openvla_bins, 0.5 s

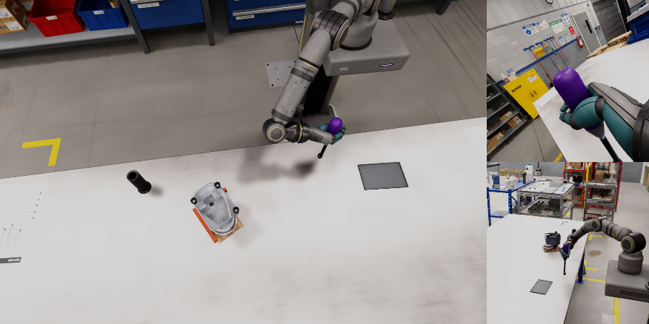R 305 -113 848, 77 -45 45, 62 70 -36, 0, tips 12 37 102, 18 48 103, 3 38 103. Base. Camera 870, -4 -46 -89

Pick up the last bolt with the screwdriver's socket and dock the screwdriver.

128 129 130 128 128 128 0 128 128 128 128 128 128 128 128 128 128 128 128
